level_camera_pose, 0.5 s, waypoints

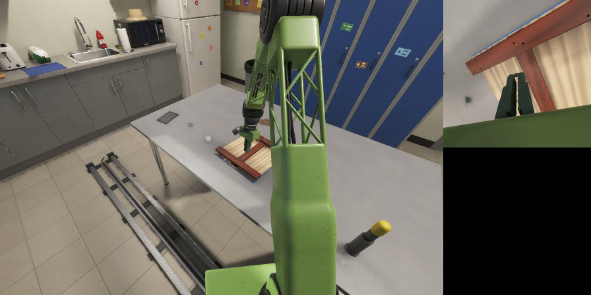R 137 675 711, -5 97 -25, -53 19 83, 6. Base. Head -5 42. Camera 748, 0 67 74, 100 0 0
R534669428495597475447519583006 B500500500 E500500

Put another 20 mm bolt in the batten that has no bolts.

R525672422479594474431505572000 E501500
